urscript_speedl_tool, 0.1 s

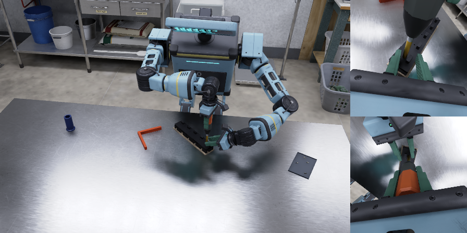R 156 965 1187, 1 100 -1, -47 -1 -88, 33. L 170 1078 1187, -76 50 41, 47 0 88, 33. Base. Camera 1133, 0 61 79, 100 0 0

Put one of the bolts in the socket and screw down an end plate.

speedl(in_tool([0.005, 0.007, 0.003, 0.00, 0.00, 0.00]), a=5) # right
rq_move(254) # right
speedl(in_tool([0.000, 0.000, 0.000, 0.00, 0.00, 0.00]), a=5) # left
rq_move(179) # left
set_base([0.000, 0.000, 0.00])
